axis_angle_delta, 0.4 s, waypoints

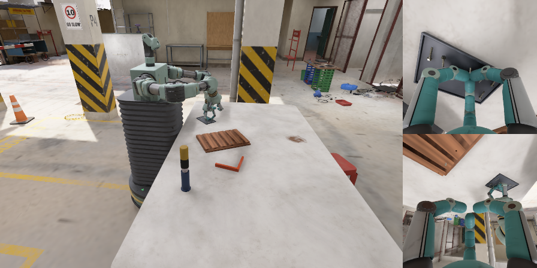R 502 -94 196, 17 54 -83, -69 67 29, 13, tips 0 -15 133, 13 7 132, -12 7 132. L 416 132 1, 0 0 -100, 98 17 0, 2, tips 0 9 131, 8 -5 130, -7 -4 131. Base. Camera 585 -1430 702, -13 88 -47, 99 14 0

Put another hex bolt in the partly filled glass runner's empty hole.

right position: -0.1 0.1 0.1; rotation: 0.94 0.15 0.30 0.3; gripper: 1.3; thumb: 0.0 0.0 0.0; index: 0.0 0.0 0.0; middle: 0.1 0.0 0.0
left position: 0.0 0.0 1.0; rotation: 0.05 0.13 -0.99 0.3; gripper: 0.0; thumb: 0.0 -0.2 -0.1; index: -0.3 0.2 -0.1; middle: 0.3 0.1 -0.1
base: 0.0 0.0 0.0
